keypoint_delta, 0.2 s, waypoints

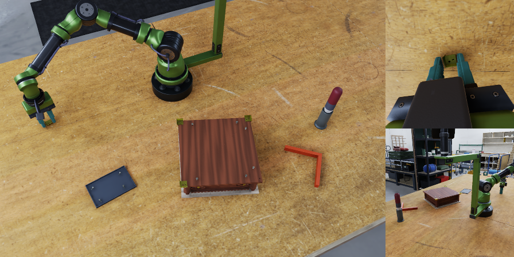R -546 1077 801, 0 100 0, 81 0 59, 29. Camera 1097, 1 81 58, 100 -1 0

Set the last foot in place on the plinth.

R500500500523499517477499483
